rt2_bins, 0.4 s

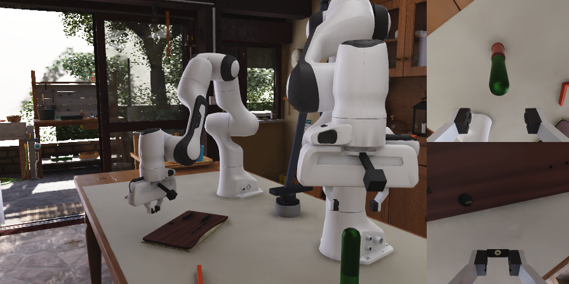R 520 -88 74, -1 0 -100, 90 44 0, 23. L 367 681 285, 1 0 -100, 87 -50 1, 58. Camera 863 1145 487, -42 -90 -14, -90 43 -1

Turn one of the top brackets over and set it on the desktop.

0 116 196 129 129 128 151 191 128 128 128 128 128 128 71
